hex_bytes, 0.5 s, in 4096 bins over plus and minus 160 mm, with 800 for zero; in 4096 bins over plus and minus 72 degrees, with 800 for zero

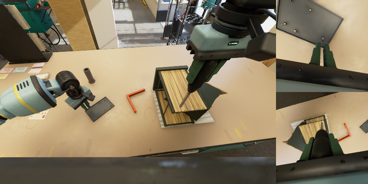R 163 200 206, -1 100 1, -99 0 -11, 36. L -288 527 302, 0 100 0, -54 0 -84, 9. Base. Head 0 52. Camera 569, 0 79 62, 100 0 0

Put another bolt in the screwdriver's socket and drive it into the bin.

8017EC851800800800C3B8117FE87C800800807E9B800800800800800
